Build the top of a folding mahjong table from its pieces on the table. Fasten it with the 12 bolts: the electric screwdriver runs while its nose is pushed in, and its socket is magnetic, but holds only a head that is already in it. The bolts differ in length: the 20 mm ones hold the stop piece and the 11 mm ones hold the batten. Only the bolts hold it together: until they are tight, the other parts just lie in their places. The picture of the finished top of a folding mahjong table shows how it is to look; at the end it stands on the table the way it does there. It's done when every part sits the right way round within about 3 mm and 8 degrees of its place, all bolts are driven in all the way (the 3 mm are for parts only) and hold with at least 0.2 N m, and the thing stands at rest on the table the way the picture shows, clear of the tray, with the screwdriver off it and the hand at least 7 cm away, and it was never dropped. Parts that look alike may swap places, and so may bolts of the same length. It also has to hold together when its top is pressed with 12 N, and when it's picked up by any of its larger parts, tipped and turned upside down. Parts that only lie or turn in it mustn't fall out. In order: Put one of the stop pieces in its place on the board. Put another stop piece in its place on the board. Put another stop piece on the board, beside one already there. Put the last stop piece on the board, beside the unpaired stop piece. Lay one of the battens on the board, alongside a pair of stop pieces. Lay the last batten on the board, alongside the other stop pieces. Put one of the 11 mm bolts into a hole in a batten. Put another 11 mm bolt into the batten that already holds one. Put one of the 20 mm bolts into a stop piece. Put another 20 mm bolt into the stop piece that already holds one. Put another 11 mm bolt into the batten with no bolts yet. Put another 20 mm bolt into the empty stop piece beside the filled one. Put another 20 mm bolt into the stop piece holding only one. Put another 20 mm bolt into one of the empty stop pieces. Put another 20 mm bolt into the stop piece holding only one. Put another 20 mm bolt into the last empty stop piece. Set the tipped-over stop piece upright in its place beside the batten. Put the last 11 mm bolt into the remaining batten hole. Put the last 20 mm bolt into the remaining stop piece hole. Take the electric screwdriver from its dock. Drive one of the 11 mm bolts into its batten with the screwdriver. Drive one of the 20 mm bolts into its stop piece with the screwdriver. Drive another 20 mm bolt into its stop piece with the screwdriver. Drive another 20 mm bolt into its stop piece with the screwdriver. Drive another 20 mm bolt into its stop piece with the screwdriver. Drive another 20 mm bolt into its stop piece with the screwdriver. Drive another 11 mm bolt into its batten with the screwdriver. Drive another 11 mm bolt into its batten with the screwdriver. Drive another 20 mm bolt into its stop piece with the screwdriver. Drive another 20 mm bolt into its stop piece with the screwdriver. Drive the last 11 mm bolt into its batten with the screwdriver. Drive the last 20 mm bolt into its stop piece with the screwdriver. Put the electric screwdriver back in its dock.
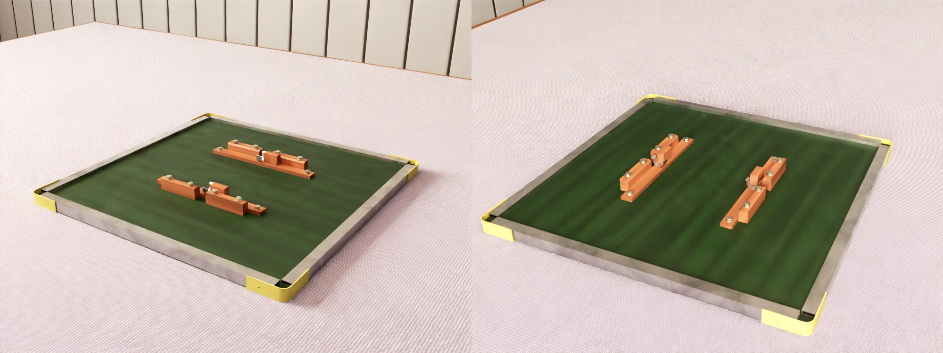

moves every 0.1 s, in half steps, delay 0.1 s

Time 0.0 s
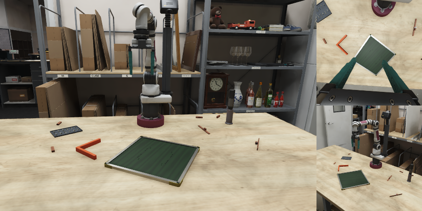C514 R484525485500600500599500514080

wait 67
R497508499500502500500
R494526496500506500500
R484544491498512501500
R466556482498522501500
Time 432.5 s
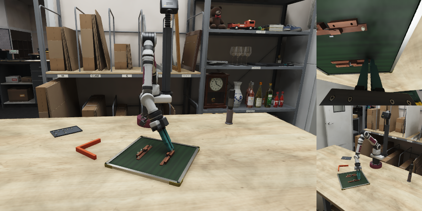C514 R518607469544586476554495584006

hold
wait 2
R500502500
R500504500
hold
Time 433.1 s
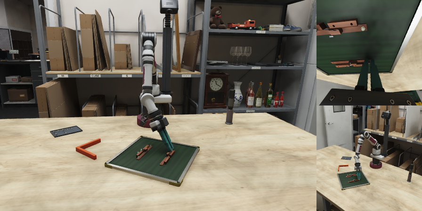C514 R518607469544586476554495584006

hold
hold
hold
hold
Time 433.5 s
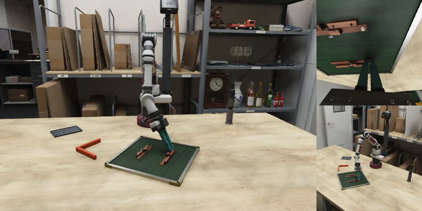C514 R518607469544586476554495584006

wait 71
R500500500500500500514
R500500500500500500505
hold
hold
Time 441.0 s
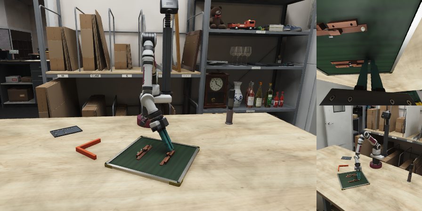C514 R518607469544586476554495584012

R500496500
R496482501
R485466501499498498500
R460462499499500498500
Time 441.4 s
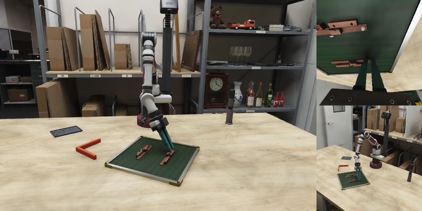C514 R517606470544586476554495584011

R432464500502504499500
R412472502505506503500
R401478506508508504500
R395482508508508506500
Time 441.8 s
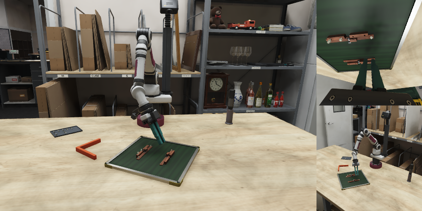C514 R505598470544586476556494583011

R392486511509508508500
R391488514510508509500
R394490517513506513500
R392492517513506514500
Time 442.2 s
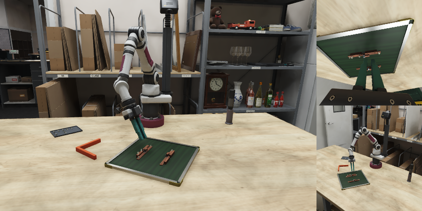C514 R484595472540589479560492579011

R393496519514504516500
R393498521515504518500
R394500525516504522500
R397500526518504523500
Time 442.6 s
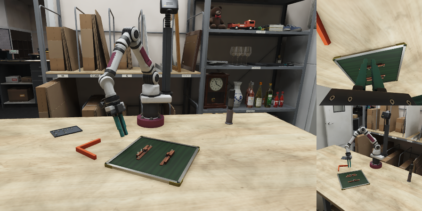C514 R462593477531594486564490577011

R398500528518504523500
R396500531518504523500
R397502533521504525500
R398504536522506526500
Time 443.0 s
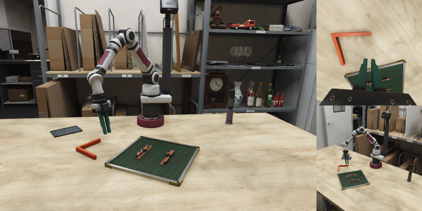C514 R441593483516599497567491573011

R400504540522506526500
R402504541523506526500
R403506545524508528500
R404508547524508528500
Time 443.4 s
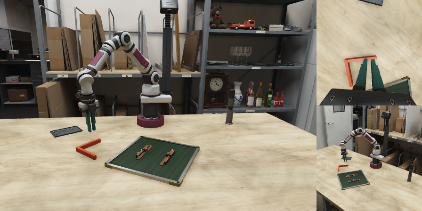C514 R421594491500599512572491569011

R405508549524508528500
R406510553524508528500
R407510557524508528500
R412512559524508528500
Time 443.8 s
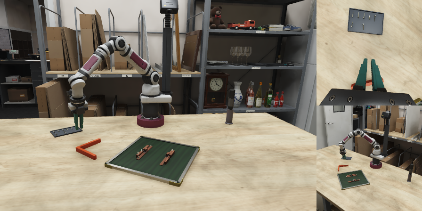C514 R401595501484594529577493563011

R415514560523508526500
R421516560523508526500
R428518556523506524500
R441520550520504523500
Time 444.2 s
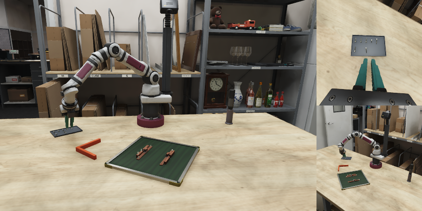C514 R384598514472585545582497557011

R453522541519502519500
R467524528516500516500
R480524517514498510500
R490516508508498506500
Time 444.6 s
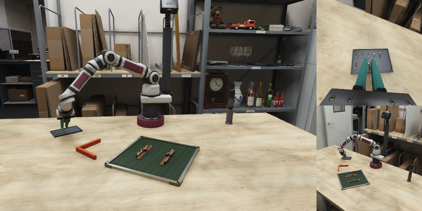C514 R374602522463574557584500555011

R497506503
hold
hold
hold
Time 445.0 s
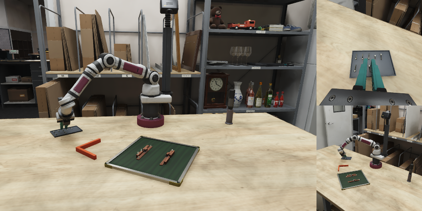C514 R373604524461571559583500556011

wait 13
R497502503
R489504512
R484508520500498500500
R482510523501496502500
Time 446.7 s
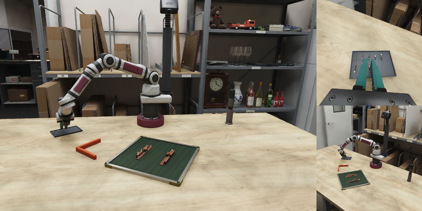C514 R372605525461571559583500555011

R487512517501496502500
R492514509
R497514503500498500500
R500510500
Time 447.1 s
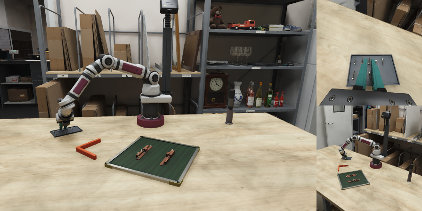C514 R370607528459570558582500557011

R500506500500500500489
hold
hold
hold
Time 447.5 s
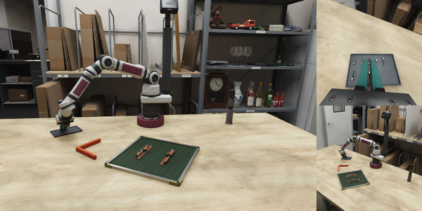C514 R369608528459570558582500557006

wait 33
R503486497497504503500
R508468491492510509500
R525458473485518518500
R545460453479526524500
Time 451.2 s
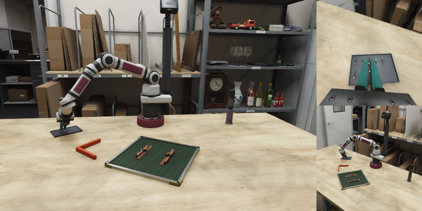C514 R371604527459571557584506554006

R564468438474530528500
R576474430472532529500
R585478427472532529500
R588480428474532528500
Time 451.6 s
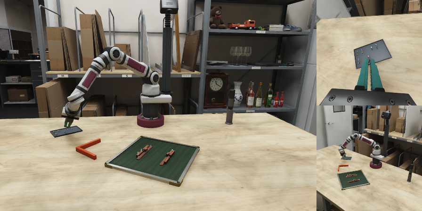C514 R384598514455572553589532532006

R590484434473530526500
R591488438470530525500
R596488440468530525500
R599490443468532525500
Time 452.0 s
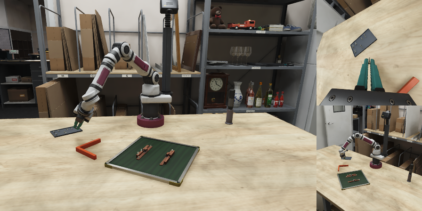C514 R402595500451573548584554506006

R600492447466534524500
R602494453466534524500
R604494457464534525500
R605498460463536523500
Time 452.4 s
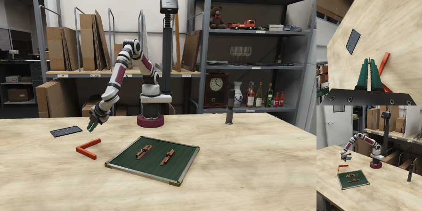C514 R423593489447573542570566474006

R605500462461536522500
R605498467461538522500
R604498471461538522500
R602500476460540520500
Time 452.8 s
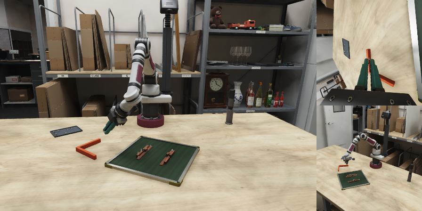C514 R444592481444574536547565440006

R599504479460540518500
R597504482459540516500
R594506485459540516500
R592508490459540516500
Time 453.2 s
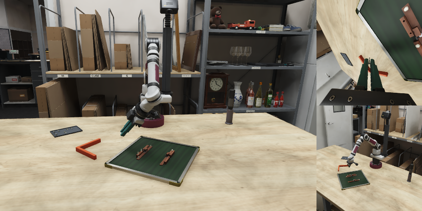C514 R464592477442576530519549415006

R589510493460540513500
R587512494462542513500
R580514494463542510500
R570518495463542510500
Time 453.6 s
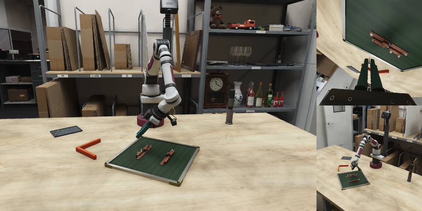C514 R482594475441577526488524404006

R554522499470538510500
R538524500475534508500
R521518499485522505500
R508508499
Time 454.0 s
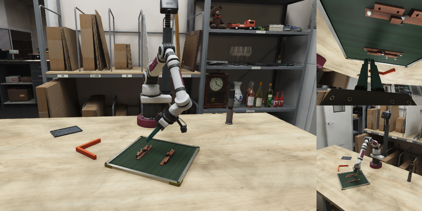C514 R492598475442578525463503407006

hold
hold
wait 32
R498504501
R496508501
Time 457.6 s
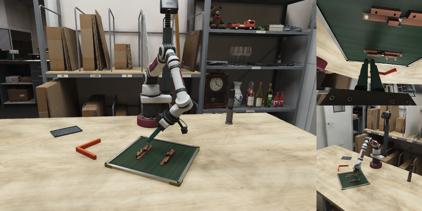C514 R492599475442578525461502408006

R496510501
R498510501
R500508500
R500506500
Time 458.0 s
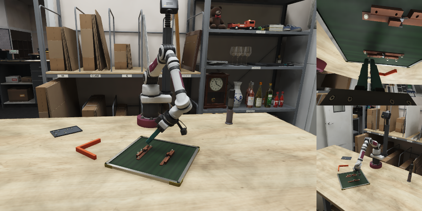C514 R491601475442578525461502408006

R500504500
R500504500
R500504500
R500504500
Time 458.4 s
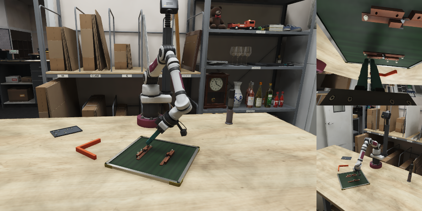C514 R491602475442578525461502408006

R500504500
hold
hold
hold
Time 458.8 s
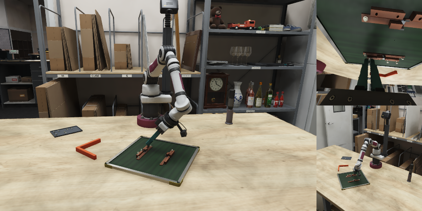C514 R491602475442578525461502408006

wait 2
R500502500
R500506500
R500510500
R500510500
R500506500
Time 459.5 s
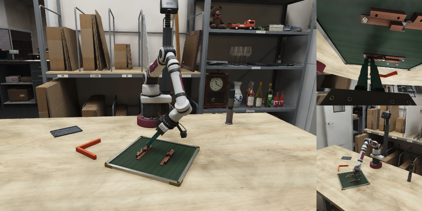C514 R491604475442578525461502408006

hold
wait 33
R500500500500500500514
R500500500500500500505
hold
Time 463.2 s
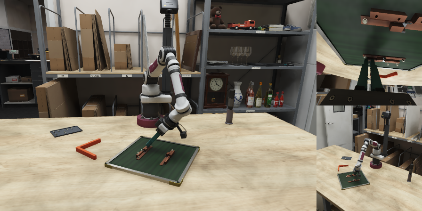C514 R491604475442578525461502408009

hold
R498494501502500499500
R496478499505494496500
R485466499510486492500
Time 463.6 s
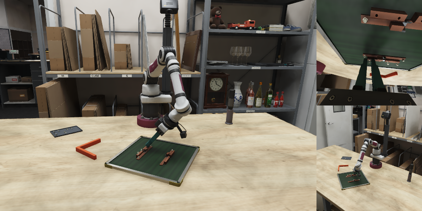C514 R491603475443578526462503408011

R464468500518474485500
R444476502527464480500
R433480502531460479500
R427484502533458480500
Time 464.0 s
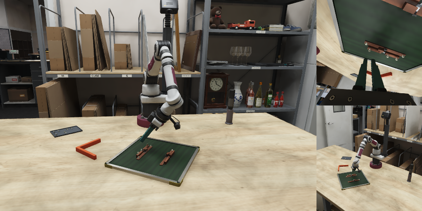C514 R483598475447581526482519403011

R421488503532458481500
R418490507531458479500
R417492509531458479500
R415494512532460481500
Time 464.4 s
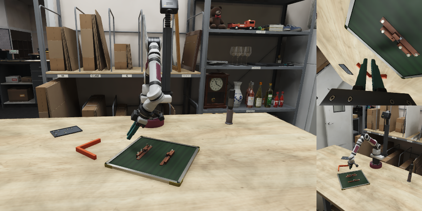C514 R467595476452583529515540410011

R413496512532460481500
R412496515532458481500
R410496516531458479500
R407498519531458479500
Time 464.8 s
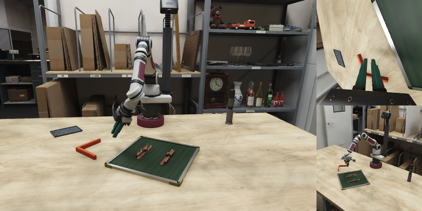C514 R449594480455583533547553429011

R406500523532458481500
R408500527532458481500
R407502529532458481500
R403502533532458481500
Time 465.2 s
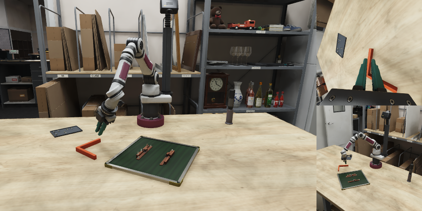C514 R430594485458582539572556459011

R400502536530458482500
R401504540530458482500
R403506543532458481500
R402506548532460481500
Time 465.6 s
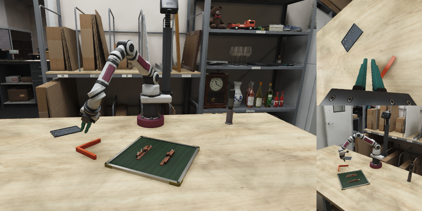C514 R410595493458580544587549494011

R406508553532460481500
R407510555530460482500
R407510557530460482500
R412512559530460482500
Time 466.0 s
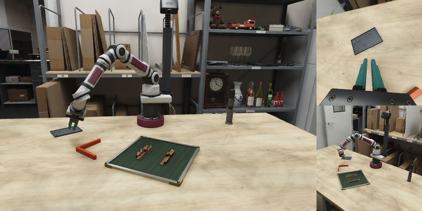C514 R391597504458577548590532528011

R420514557528462482500
R429518552527464485500
R439518546523468486500
R453522537520472489500
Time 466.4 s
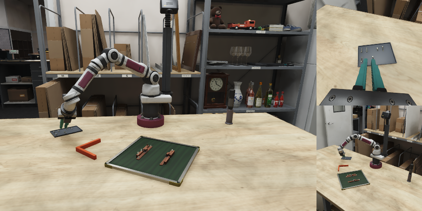C514 R375600515455573552582512555011

R466524524516476490500
R480522515513484494500
hold
R496504501502496499500
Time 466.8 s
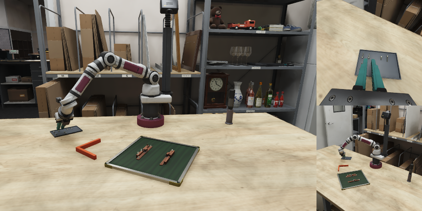C514 R369604520453571553574500567011

hold
R500500500
hold
hold
